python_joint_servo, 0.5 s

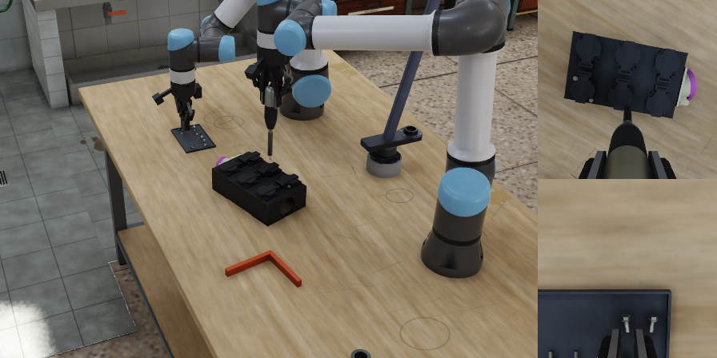R joints -18 5 135 140 90 162, 468 -413 804, 0 0 -100, 0 -100 0, 10. L joints 44 6 93 98 91 73, 348 -45 1044, 1 2 -100, 48 -88 -1, 34. Camera 1084 1538 1946, -35 -76 -55, -91 41 2
right.servo_j([-0.314, 0.089, 2.360, 2.439, 1.578, 2.824])
right.gripper.move(0.010)
left.servo_j([0.776, 0.107, 1.620, 1.719, 1.587, 1.281])
left.gripper.move(0.034)

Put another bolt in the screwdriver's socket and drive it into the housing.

right.servo_j([-0.313, 0.091, 2.365, 2.448, 1.577, 2.823])
left.servo_j([0.775, 0.107, 1.617, 1.716, 1.586, 1.280])
left.gripper.move(0.024)
